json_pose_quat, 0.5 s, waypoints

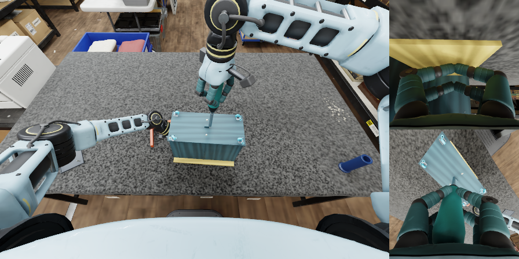R 434 -52 1110, 5 0 -100, -70 71 -3, 5, tips 22 -11 128, 19 11 128, -19 4 126, -19 -8 127. L 463 21 775, -5 -67 -74, 100 -6 0, 0, tips 19 6 108, 19 -6 107, -19 -6 108, -19 6 108. Base. Head 0 58. Camera 124 0 1437, 53 0 -85, 0 -100 0
{"right": {"position": [0.434, -0.052, 1.110], "rotation": [0.021, -0.379, 0.925, -0.008], "gripper": 0.005, "thumb": [0.022, -0.011, 0.128], "index": [0.019, 0.011, 0.128], "middle": [-0.019, 0.004, 0.126], "ring": [-0.019, -0.008, 0.127]}, "left": {"position": [0.463, 0.021, 0.775], "rotation": [0.244, 0.680, 0.639, -0.263], "gripper": 0.000, "thumb": [0.019, 0.006, 0.108], "index": [0.019, -0.006, 0.107], "middle": [-0.019, -0.006, 0.108], "ring": [-0.019, 0.006, 0.108]}, "base": [0.000, 0.000, 0.000], "head": [0.001, 1.013]}

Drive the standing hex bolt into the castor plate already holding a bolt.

{"right": {"position": [0.427, -0.012, 1.136], "gripper": 0.000, "thumb": [0.018, 0.008, 0.118], "index": [0.019, -0.020, 0.107], "middle": [-0.019, -0.020, 0.109], "ring": [-0.019, 0.018, 0.109]}, "left": {"thumb": [0.019, 0.004, 0.106], "index": [0.019, -0.002, 0.105], "middle": [-0.019, -0.002, 0.105], "ring": [-0.019, 0.002, 0.105]}}
